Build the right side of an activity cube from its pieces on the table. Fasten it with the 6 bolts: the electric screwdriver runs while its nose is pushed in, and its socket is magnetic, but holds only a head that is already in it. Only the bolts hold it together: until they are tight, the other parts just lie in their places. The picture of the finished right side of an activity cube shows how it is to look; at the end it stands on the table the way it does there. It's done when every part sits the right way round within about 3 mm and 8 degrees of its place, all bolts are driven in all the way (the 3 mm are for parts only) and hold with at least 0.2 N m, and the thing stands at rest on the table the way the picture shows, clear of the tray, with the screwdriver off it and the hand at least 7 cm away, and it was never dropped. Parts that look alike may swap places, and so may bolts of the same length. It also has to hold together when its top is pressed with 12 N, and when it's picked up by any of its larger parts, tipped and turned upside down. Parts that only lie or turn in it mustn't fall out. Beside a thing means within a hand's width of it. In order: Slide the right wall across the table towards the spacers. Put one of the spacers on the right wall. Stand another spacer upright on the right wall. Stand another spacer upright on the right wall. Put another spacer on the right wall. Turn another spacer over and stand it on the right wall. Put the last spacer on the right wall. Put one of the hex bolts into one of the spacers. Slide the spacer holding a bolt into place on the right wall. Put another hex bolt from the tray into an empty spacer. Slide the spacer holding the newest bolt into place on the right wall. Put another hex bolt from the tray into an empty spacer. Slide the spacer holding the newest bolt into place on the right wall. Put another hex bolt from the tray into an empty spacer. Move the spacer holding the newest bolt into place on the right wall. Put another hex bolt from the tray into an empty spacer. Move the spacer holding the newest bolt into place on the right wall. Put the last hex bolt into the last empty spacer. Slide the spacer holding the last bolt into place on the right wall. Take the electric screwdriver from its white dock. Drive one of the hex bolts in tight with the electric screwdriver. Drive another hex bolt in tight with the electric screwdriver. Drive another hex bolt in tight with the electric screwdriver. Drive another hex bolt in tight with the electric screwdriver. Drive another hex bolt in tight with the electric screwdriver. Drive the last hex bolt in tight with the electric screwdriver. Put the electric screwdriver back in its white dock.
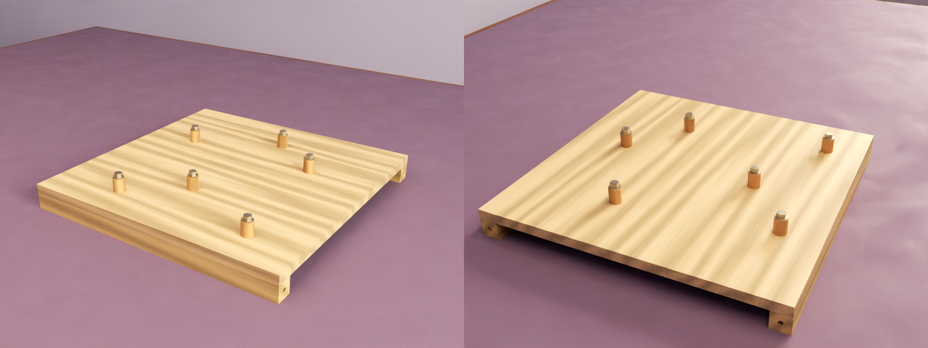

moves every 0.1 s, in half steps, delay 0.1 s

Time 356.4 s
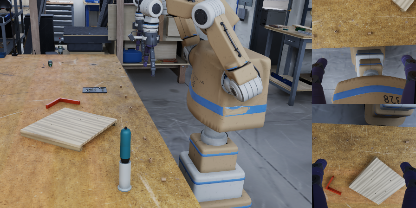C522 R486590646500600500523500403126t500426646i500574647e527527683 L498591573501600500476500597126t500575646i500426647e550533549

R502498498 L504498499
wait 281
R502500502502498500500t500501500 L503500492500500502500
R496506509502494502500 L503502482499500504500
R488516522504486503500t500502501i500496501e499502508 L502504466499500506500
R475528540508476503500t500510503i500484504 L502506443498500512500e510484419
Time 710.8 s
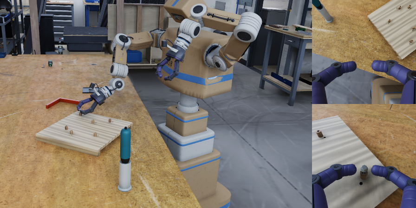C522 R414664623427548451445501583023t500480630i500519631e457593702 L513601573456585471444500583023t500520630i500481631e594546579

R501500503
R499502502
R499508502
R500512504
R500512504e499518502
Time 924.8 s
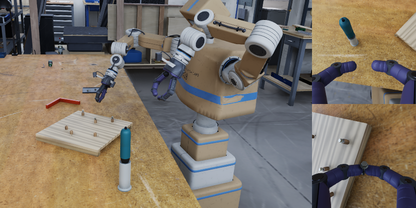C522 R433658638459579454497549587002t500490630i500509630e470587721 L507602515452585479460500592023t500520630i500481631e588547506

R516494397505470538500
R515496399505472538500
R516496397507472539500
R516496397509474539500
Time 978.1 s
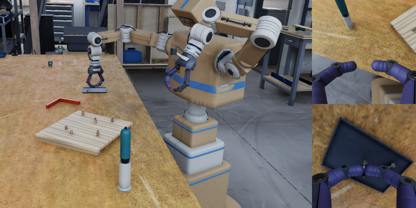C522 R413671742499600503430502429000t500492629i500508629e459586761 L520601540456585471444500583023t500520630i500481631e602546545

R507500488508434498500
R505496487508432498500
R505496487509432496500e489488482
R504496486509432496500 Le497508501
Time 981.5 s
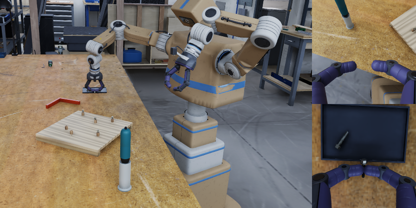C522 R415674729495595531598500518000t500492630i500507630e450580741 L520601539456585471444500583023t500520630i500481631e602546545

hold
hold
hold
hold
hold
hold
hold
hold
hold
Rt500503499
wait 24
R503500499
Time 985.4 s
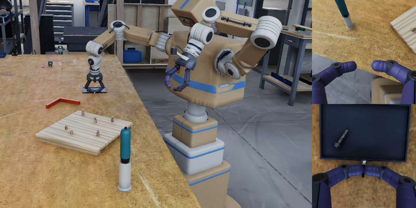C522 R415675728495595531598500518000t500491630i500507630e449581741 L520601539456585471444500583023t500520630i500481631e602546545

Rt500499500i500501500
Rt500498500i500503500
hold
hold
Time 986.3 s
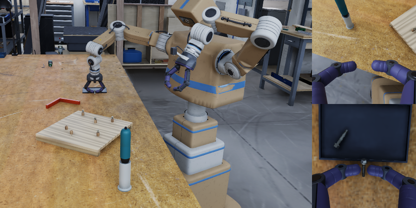C522 R415676729494595531598500518010t500486630i500513630e449581741 L520601539456585471444500583023t500520630i500481631e602546545

R503498499492500498500i500501500
R502498501483500497500
R501498503472500496500
R501500503462500494500
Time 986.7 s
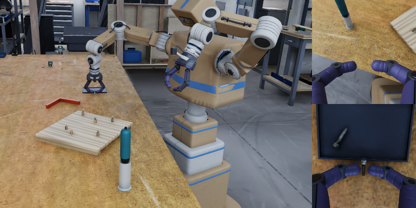C522 R415676728497598519598499518011t500486630i500513630e451581747 L520601539456585471444500583023t500520630i500481631e602546545

R502500501458500492500
R502498501458500492500
R502498501466500494500e521524540
R502498501477500496500
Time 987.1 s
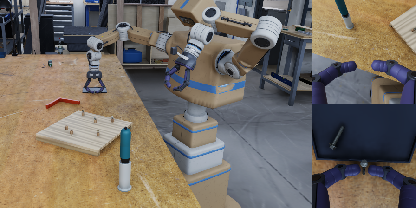C522 R415676727502600492598499518011t500486630i500514630e457585758 L520601540456585471444500583023t500520630i500481631e602547545

R503498502489500498500
R503496499496500500500
hold
hold
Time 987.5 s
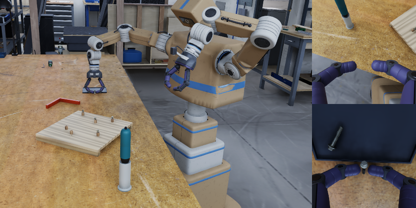C522 R415677727503599486598499518011t500486630i500514630e458586760 L520601540456585471444500583023t500520630i500481631e602547545

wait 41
R502500501
R503502502
R504502500
hold
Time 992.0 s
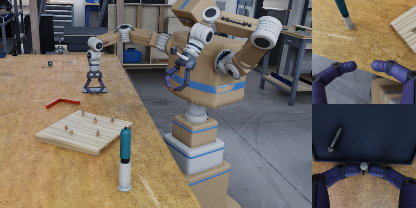C522 R415677727503599486598499518010t500487630i500513630e458587760 L520601540456585471444500583023t500520630i500481631e602547545

hold
Rt500499500
hold
hold
Rt500499501
hold
Ri500500501
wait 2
R500500500t500501500i500499499
Rt500503499i500496498
R503502499t500504498i500493497
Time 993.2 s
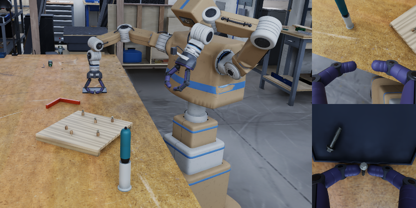C522 R415678727503599486598499518008t500487629i500512630e458587760 L520601539456585471444500583023t500520630i500481631e602547545

Rt500504498i500493497
Rt500502500i500496499
Rt500503500i500496499
R502500501
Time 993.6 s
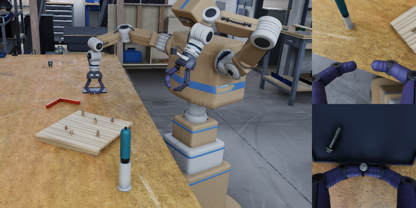C522 R415678727503599486598499518002t500490628i500508628e458587760 L520601540456585471444500583023t500520630i500481631e602547545

Rt500504499i500495498
hold
hold
Ri500494498
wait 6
Re501538503
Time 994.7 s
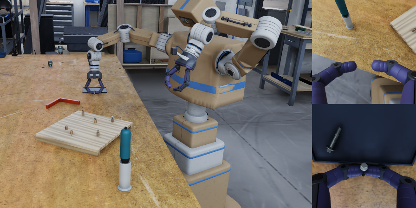C522 R415678727503599487598499518000t500491628i500508629e458587760 L521601539456585471444500583023t500520630i500481631e602547545

Le497500501
Rt500504499e500518500
R503500499 Le498492496
Ri500494497e498510499
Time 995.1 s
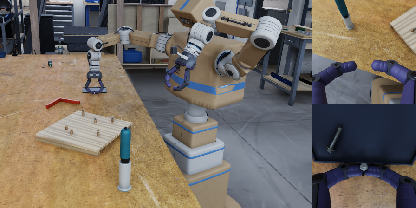C522 R415678727503599486598500518000t500491628i500507628e458591761 L520601540456585471444500583023t500520630i500481631e602547546

hold
hold
hold
hold
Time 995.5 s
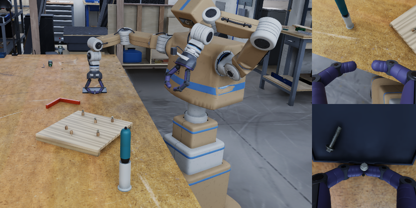C522 R415678727503599486598499518000t500491628i500508629e458592761 L520601539456585471444500583023t500520630i500481631e602547546

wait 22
R502498501t500502499i500495498
R503492502t500502500i500496499
R503478499499498502500t500501500i500497499
R501458491498494503500i500498499
R498452471496488507500
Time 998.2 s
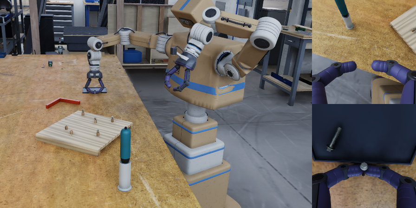C522 R415675727503599486598500519001t500490629i500508630e459591762 L520601540456585471444500583023t500520630i500481631e602547546

R499460446493476512500t500501500i500498499e497482494
R499470423492466518500
R495472405489458523500
R493472397488456528500i500498499
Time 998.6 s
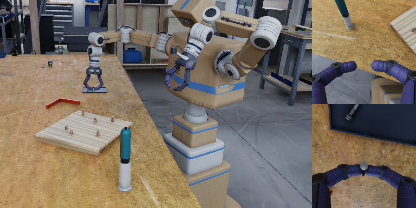C522 R414668715496598481592511537002t500490630i500508630e458588760 L520601540456585471444500583023t500520630i500481631e602547546

R493468392489452531500
R495468393491454532500
R495470393494454531500
R493474392494454534500
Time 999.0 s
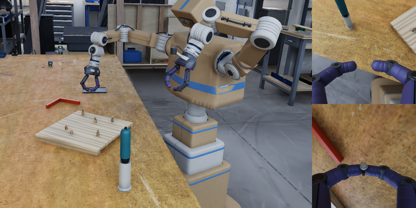C522 R412662692483594471570532564002t500490630i500508630e454587754 L520601540456585471444500583023t500520630i500481631e602547546

R493480392496456535500
R495486393496458535500i500499500
R497490394497458537500e478496443
R496492391500458539500
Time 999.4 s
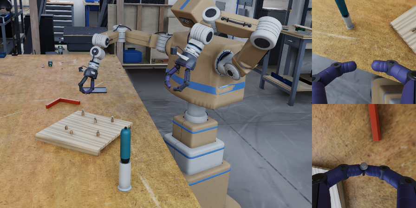C522 R410659669471588462537547580002t500490630i500509630e450586744 L520601539456585471444500583023t500520630i500481631e602547546

R496494391502460540500
R496496391504462541500
R496494396504464541500
R500492393505464542500
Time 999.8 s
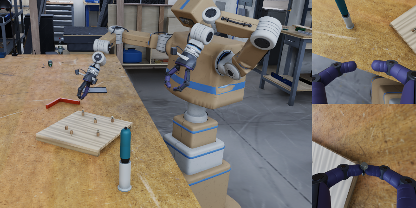C522 R408658646460579454498550587002t500490630i500509630e446586729 L520601539456585471444500583023t500520630i500481631e602547546

R498492392508464546500
R499492395509466544500
R500494393510468547500e505506404
R501494394511470548500 Le496504500
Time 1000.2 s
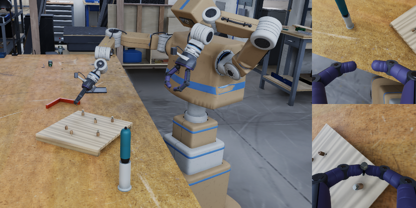C522 R408656623450568447462538584002t500490630i500509630e446588710 L521601539456585471444500583023t500520630i500481631e602548546

R502494397514472547500
R500490396512474546500
R501504399513478542500
R496498403509484536500
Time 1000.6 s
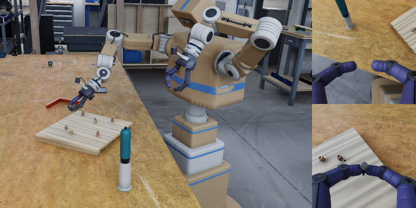C522 R408656600441555442437513577002t500490630i500509630e451589690 L521601539456585471444500583023t500520630i500481631e602547546

R497496410507490525500
R499500430504494514500
R500512456
R498514483i500498499
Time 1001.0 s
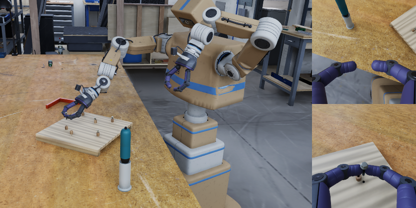C522 R407656582437549440431500572002t500490630i500509630e460595675 L521601539456585471444500583023t500520630i500481631e602547546

R498508496
hold
hold
hold
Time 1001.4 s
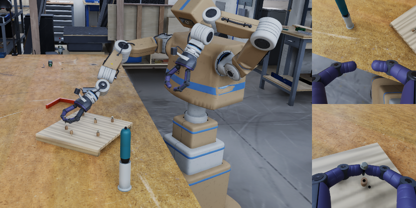C522 R407658580437549440431500572002t500490630i500509630e461597673 L521601539456585471444500583023t500520630i500481631e602547546

hold
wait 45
R503498506
R504500509
R506504510
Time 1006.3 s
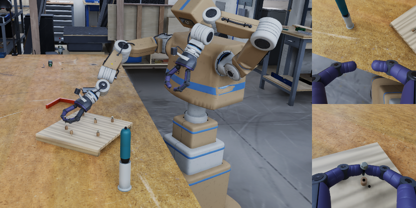C522 R407659581437549440431500572002t500490630i500509630e460597674 L521601539456585471444500583023t500520630i500481631e602547546

R504510509
R503510506
R501506505
R502502504
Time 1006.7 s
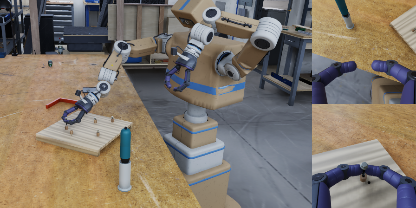C522 R408661582437549440431500572002t500490630i500509630e460598674 L521601539456585471444500583023t500520630i500481631e602547546

hold
hold
R500498504
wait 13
Ri500498498
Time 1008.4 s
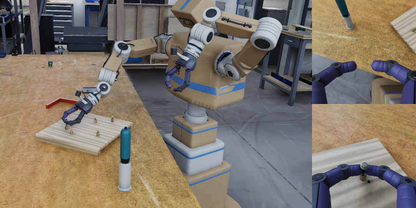C522 R408662582437549440431500572002t500490630i500509630e460598674 L521601539456585471444500583023t500520630i500481631e602547546

hold
hold
Ri500498499
hold
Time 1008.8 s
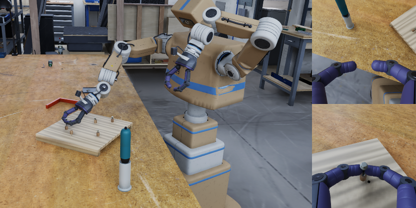C522 R408662582437549440431500572002t500490630i500509630e460598674 L521601539456585471444500583023t500520630i500481631e602547546

hold
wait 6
R501500503
R502502501
R502504501
